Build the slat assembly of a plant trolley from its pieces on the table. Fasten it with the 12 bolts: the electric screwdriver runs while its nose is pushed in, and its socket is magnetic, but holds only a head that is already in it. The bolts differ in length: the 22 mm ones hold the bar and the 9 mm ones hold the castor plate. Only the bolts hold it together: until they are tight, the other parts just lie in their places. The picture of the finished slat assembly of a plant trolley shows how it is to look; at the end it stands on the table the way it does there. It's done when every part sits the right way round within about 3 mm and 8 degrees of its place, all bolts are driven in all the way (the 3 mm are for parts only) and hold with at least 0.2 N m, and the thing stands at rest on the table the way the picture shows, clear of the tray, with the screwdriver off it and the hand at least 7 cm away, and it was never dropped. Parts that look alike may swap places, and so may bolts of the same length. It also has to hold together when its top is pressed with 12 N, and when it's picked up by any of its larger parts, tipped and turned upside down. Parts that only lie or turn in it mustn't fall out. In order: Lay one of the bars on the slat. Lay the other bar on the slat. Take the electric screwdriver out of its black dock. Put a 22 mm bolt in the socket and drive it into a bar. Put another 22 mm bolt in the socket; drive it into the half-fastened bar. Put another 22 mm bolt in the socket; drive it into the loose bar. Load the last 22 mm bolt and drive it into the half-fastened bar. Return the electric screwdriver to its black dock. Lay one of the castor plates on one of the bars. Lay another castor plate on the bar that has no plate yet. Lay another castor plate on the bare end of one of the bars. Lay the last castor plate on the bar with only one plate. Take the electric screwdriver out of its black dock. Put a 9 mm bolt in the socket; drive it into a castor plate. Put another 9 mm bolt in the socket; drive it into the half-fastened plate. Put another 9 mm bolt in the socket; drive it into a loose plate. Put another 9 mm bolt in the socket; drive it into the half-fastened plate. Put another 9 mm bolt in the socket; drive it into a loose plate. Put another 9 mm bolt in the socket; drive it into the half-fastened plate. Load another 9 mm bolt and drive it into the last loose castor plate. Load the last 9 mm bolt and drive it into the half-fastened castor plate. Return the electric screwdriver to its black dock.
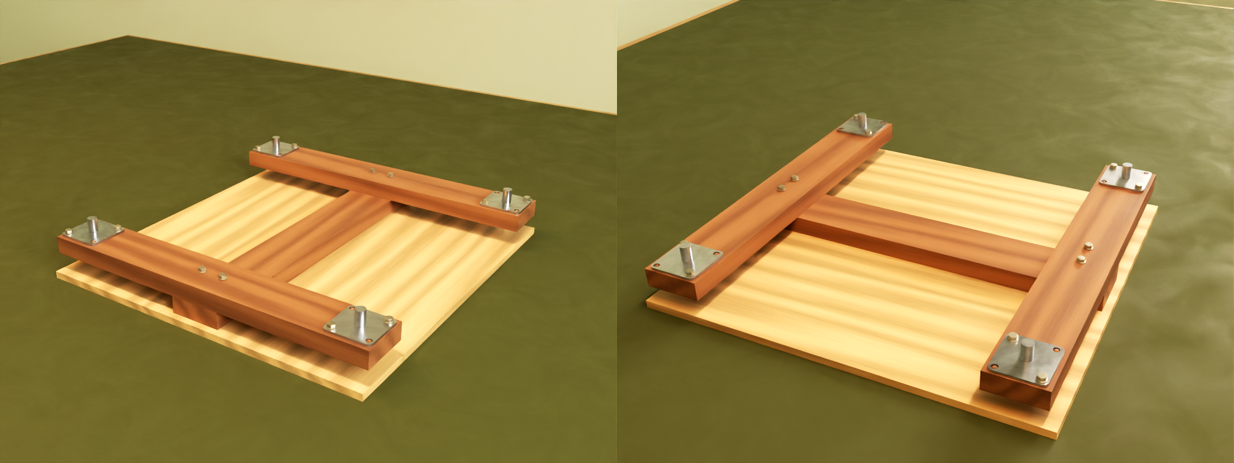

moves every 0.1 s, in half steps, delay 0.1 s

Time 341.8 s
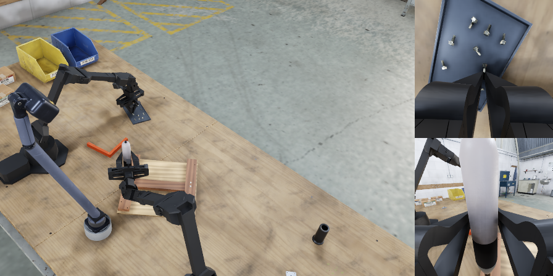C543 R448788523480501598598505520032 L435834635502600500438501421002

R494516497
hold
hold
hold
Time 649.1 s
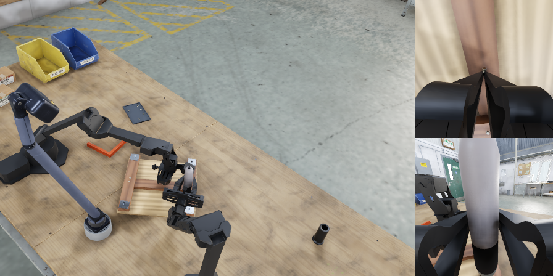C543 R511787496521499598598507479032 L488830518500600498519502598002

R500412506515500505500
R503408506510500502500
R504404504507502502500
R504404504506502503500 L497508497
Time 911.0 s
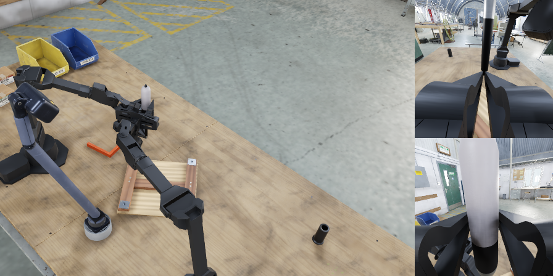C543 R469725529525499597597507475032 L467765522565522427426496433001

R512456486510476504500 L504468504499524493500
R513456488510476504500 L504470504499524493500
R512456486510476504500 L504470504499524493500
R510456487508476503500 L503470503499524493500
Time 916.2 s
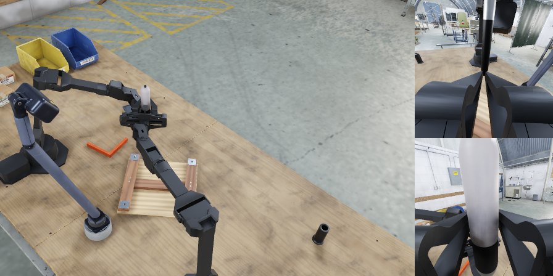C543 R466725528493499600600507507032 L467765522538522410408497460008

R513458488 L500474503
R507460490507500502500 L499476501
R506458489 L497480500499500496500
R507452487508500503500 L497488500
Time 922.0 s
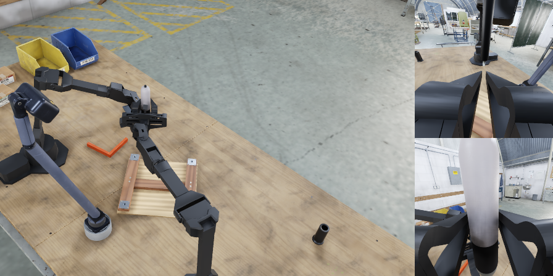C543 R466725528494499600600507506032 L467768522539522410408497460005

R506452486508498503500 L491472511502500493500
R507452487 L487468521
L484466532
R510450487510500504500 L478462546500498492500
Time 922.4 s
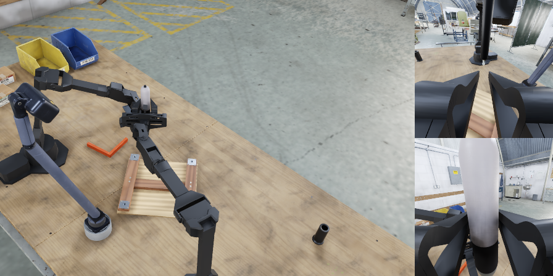C543 R466725528493500600600506507032 L466768524538522410408497460013

L476464559502498493506
L477478577504496499500
L486494592510496507500
L495514599517492517500
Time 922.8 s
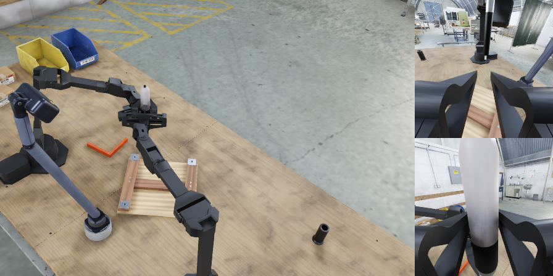C543 R466725528493500600600506507032 L463768533539524411409496459019

L507534605524490524500
R511452492 L512556608529486530500
R511456497510502504500 L513568615533484535500
R510466507 L513570620535480536500
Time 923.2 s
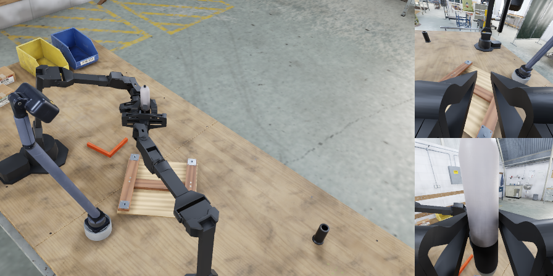C543 R466725528493500600600506507032 L463776549538540417413487453019

R507480519510504504500 L513568626536478537500
R501498535511504503500 L512566630535476536500
R498512549511506503500 L509564633536474535500
R493528559 L500562639535472533500
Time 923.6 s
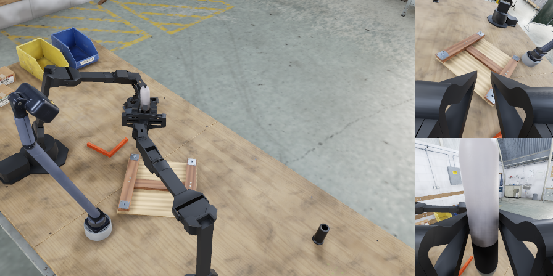C543 R465729533494499600600508506032 L464789568535563430423477441019

R493540562513504502500 L493558643536472532500
R492548563 L487554645535470530500
R492552563 L482548645536470529500
R492552563513500502500 L480544647536468529500
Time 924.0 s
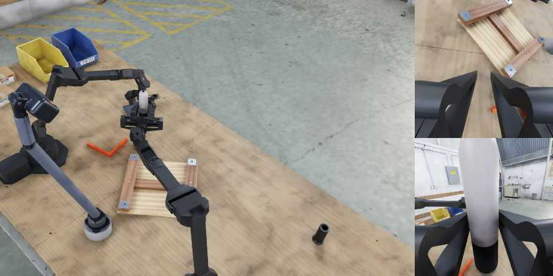C543 R462743543496498600600508504032 L463801589529581448439474425019

R489554561513498502500 L477538647536468529500
R489554555 L472532647536466526500
R486556546511496500500 L465528645536466526500
R481556532508496500500 L458522646538466525500
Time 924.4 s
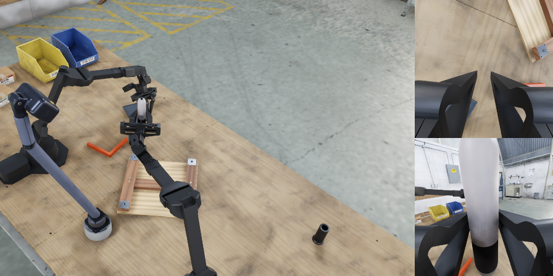C543 R459760553494497600599508506032 L458810611520593469457479412019

R477554519507494499500 L455518646536466523500
R477538508 L452518641536466520500
R482520498 L454520628534468518500
R483504491 L457528602528474515500
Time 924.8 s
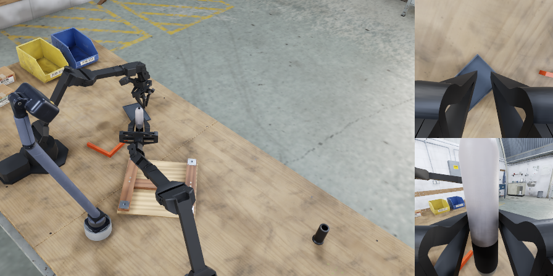C543 R456774556492498600599508508032 L451816630511598486475489404019

R485494490 L466534577521480513500
R487484490 L481534549
R490478493 L492528530510494502500
R494472494 L503516517
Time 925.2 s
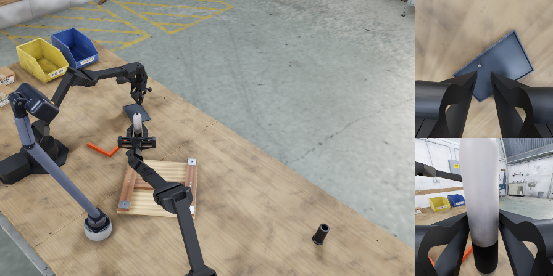C543 R454780556491498600599507509032 L444825643502600498488498401019

R496468496 L503510509
R496466496
L501496504
hold
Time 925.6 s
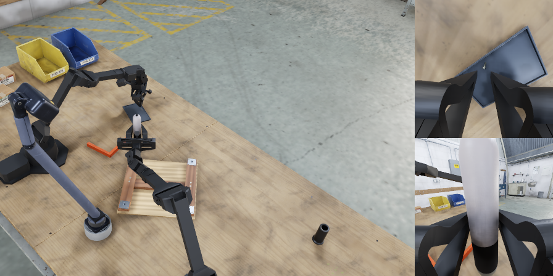C543 R454781556491498600599507509032 L445828644502600500488500401019

hold
hold
hold
hold
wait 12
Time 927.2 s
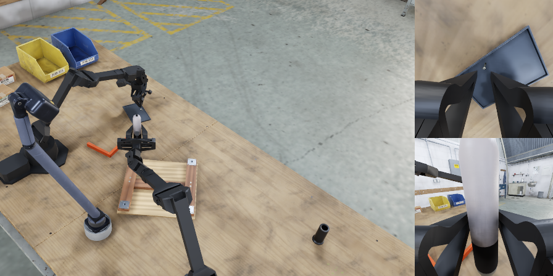C543 R454781556491498600599507509032 L445828644502600500488500401019

hold
hold
hold
hold
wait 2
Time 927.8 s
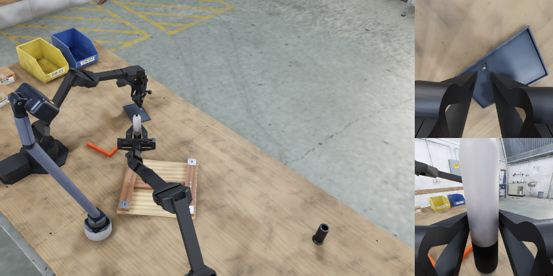C543 R454781556491498600599507509032 L445828644502600500488500401019

hold
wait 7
L501488504501498499492
L503490503503500497500
L506492500
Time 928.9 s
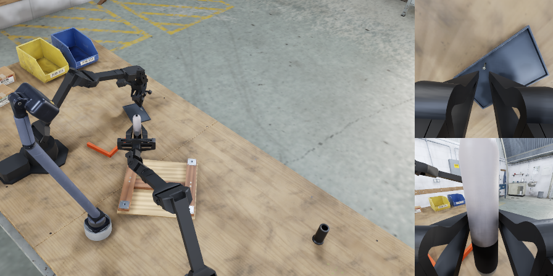C543 R454781556491498600599507509032 L445828644502600500488500401011

L506496500503502497500
L506502500
L507508499501504499500
L506514500
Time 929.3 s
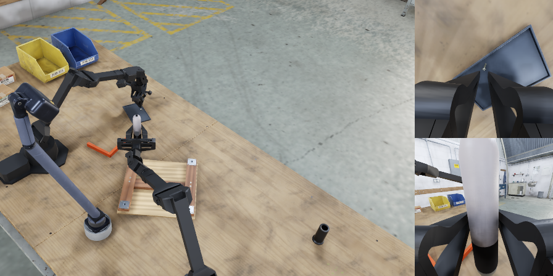C543 R454781556491498600599507509032 L445830644502600500488500401011

L506516500
L506514500501502499500
L507508499
L506504497
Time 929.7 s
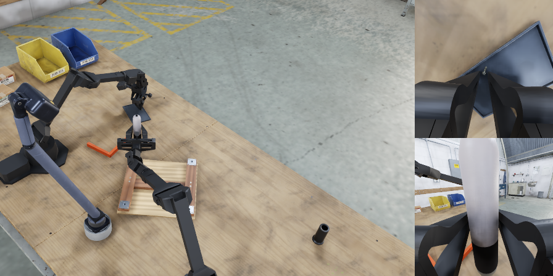C543 R454781556491498600599507509032 L445834644502600500487500401011

L506500497
L506498497501502499488
hold
hold
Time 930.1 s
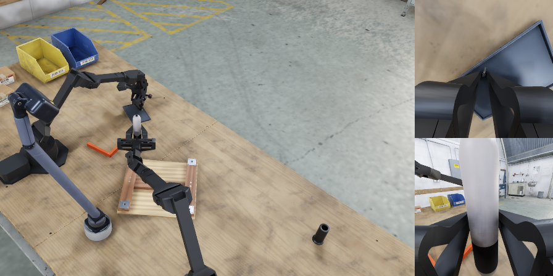C543 R454781556491498600599507509032 L445834644502600499487500401006

L504500499
hold
hold
L506498500
L508484503503500497500
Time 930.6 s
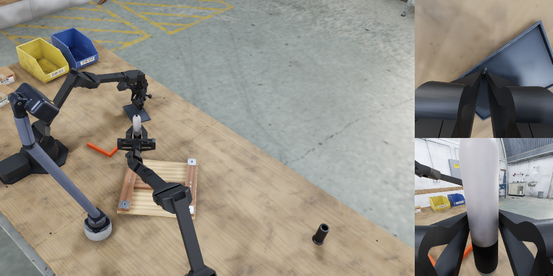C543 R454781556491498600599507509032 L445834644502600500487500401006

L513464507506500494500
L510456510507500493500
L504456513
L500456514507498493500
L497454514
L490454513
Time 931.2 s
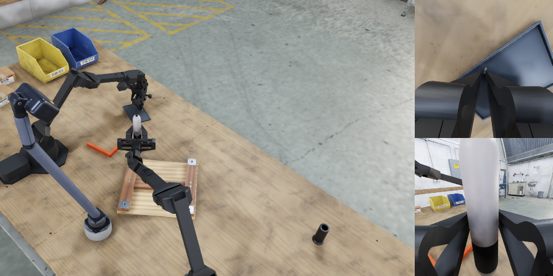C543 R454781556491498600599507509032 L445834644502600500487500401006

L484458512
L484462512
L486464511
L490474510504500496500
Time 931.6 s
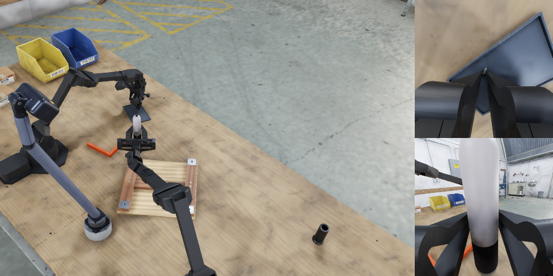C543 R454781556491498600599507509032 L442833644502600500488500401006

R494460497 L493486507503500497514
R493462496 L496492504503500497507
R493464496
R492466494 L500482506
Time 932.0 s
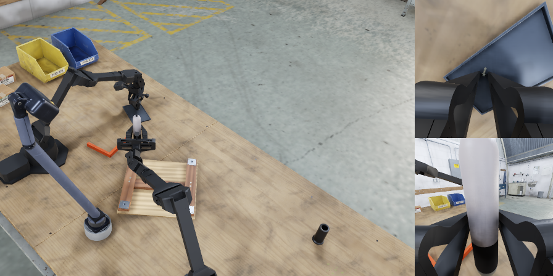C543 R454782556492498600599507509032 L441834644502600500488500401013

R492468494 L503468509506500494500
R492470494 L504458510
R493474496 L505448511507500493500
R493474496 L507440513
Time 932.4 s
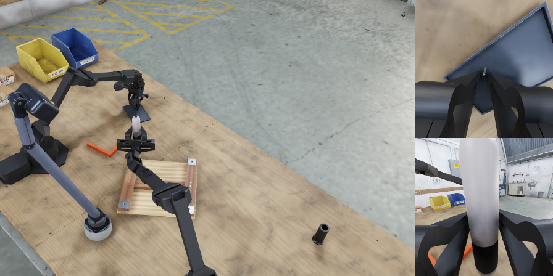C543 R454783555491498600599507509032 L441834644502600499488499401013

L508434514509500492500
R494468494 L510432516
L511436517
hold
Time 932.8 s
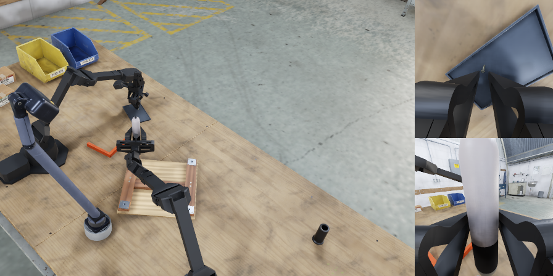C543 R453784555491498600599507509032 L441831644502600499488500401013

L510448516
hold
hold
hold
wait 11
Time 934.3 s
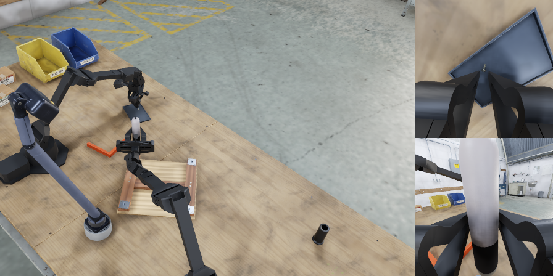C543 R453784555491498600599507509032 L441831644502600499488500401013

hold
L510456513509504492507
L511462509507512493500
L513470504506528494500
L513476502507548496500
L513480502506570497500
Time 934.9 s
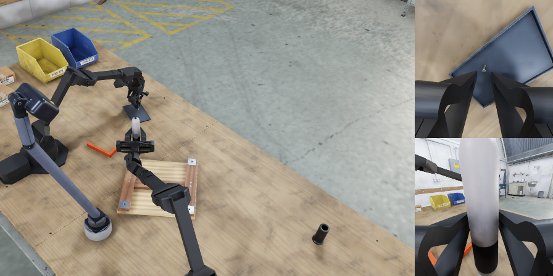C543 R453784555491498600599507509032 L441831644502600500482500402020

L516480502506592497500
L517478500506606497500
L517478503507614496500
L518476505507618496500
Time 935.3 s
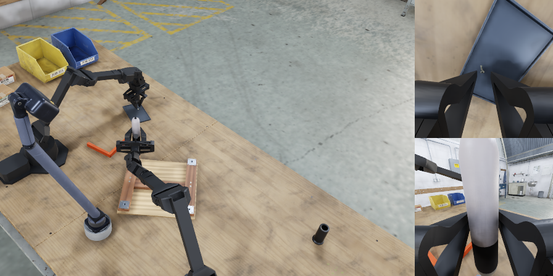C543 R453784555491498600599507509032 L441831644501600499439500421020

L518476505507620496500
L517476503507620496500
L517478503507620496500
R496462496 L517478503507620496500
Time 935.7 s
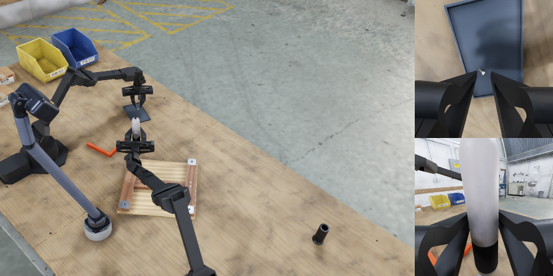C543 R453784555491498600599507509032 L442830644502600500401502487020

L517478503507620496500
R497464494 L517476503507620496500
L517476503506620497500
R497466497 L517476503506618497500
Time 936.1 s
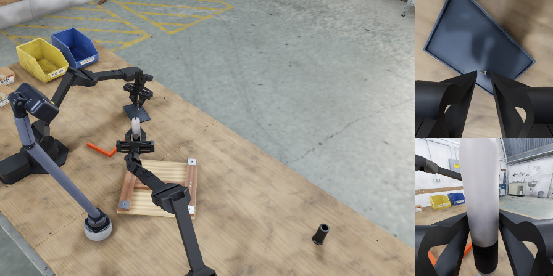C543 R453785555491498600599507509032 L443830643502600500416502555020

R497466497 L516478502507618496500
R497468497 L517478500507620496500
R497468497 L517476500507620496500
R499470499 L517476500507614496500
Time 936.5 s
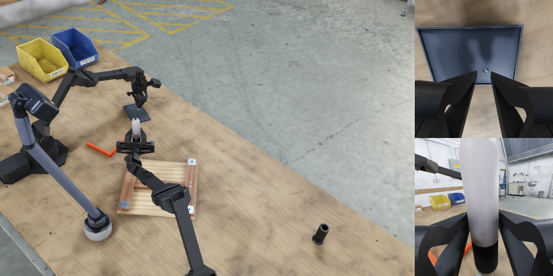C543 R453785555491498600599507509032 L443829643502600499471501596020

L517476503507602496500
R499472499 L515476505507582496500
R499474499 L515478505507560496500
L513478504506538497500
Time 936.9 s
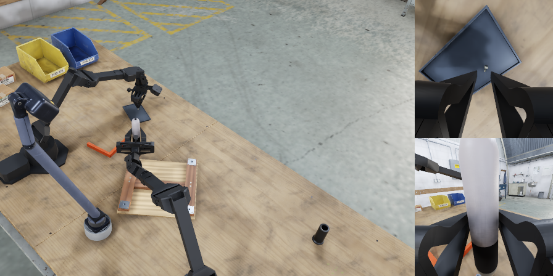C543 R453785555491497600599507509032 L444829643502600499526500596020

L513478504504522496500
hold
hold
L513480504
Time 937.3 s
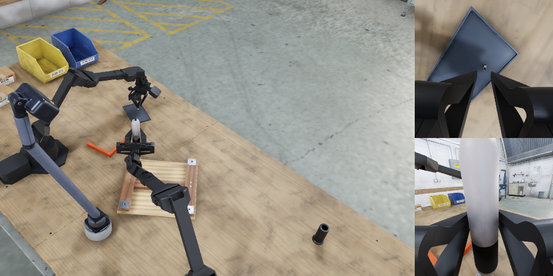C543 R453786555491497600599507509032 L444829643501600500538500592020

hold
hold
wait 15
R500462500 L511482503504500496489
R501456504508500503500 L510486502503498497500
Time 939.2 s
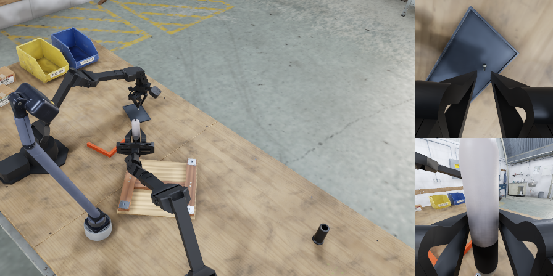C543 R453786555491497600599507509032 L444829643501600500538500592020

R503456506 L510492502503494497500
R503464509507500504500 L511500500503492497500
R503474509506500503500 L511506500503492497500
R503484509503500503500 L510512499503494497500
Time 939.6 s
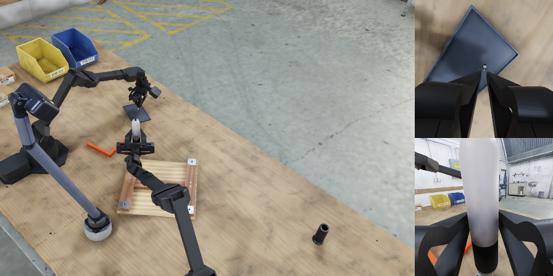C543 R453786555491498600599507509032 L445830643501600500535500594008

R503494506501500501500 L507514499501496499500
R504504504500502500500 L506512497
R504508504 L506510497
R506510503499502499500 L506506497
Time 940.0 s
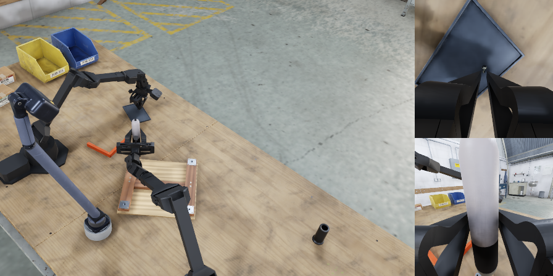C543 R453787555491498600599506509032 L445833643501600500533500594008

R506512503 L504504499501498499492
R504512501497500500500 L504502499
R506514503
R506516503
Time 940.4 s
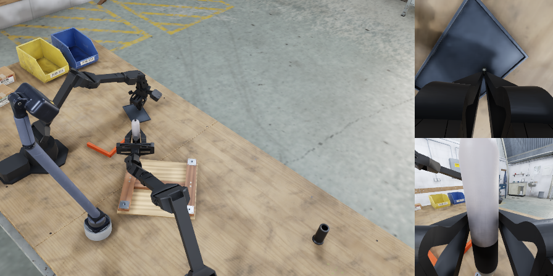C543 R453787555491498600599506509032 L445834643501600500532500595002

R507516502
hold
hold
hold
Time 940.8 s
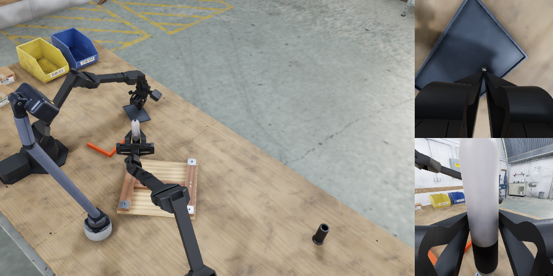C543 R453787555491498600599506509032 L445834643502600500532500595002

hold
hold
hold
R507516502
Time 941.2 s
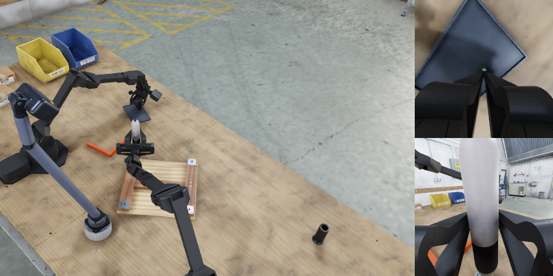C543 R453787555491497600599506509032 L445834643502600500532500595002

hold
hold
hold
hold
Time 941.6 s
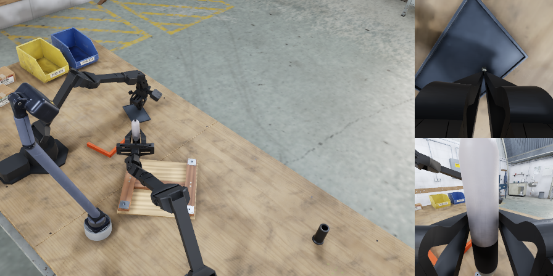C543 R453788555491497600599506509032 L445834643502600500532500595002

hold
hold
R507514502
hold
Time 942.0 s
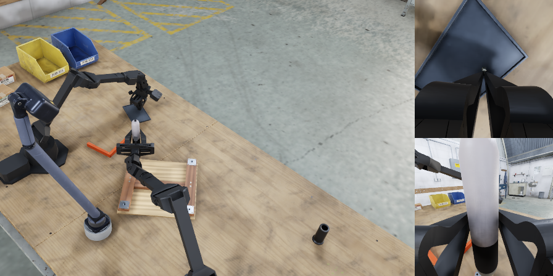C543 R453788555491497600599506509032 L445834643502600500532500595002

hold
R507514502
R507516502
hold
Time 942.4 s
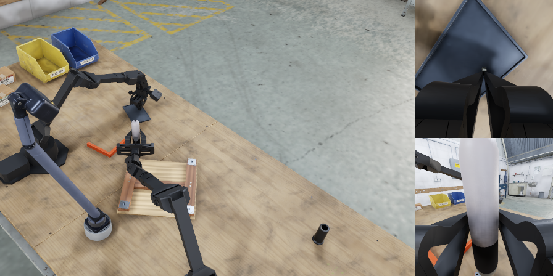C543 R453788555491497600599506509032 L445834643502600500532500595002

hold
R507516502
hold
R507516502
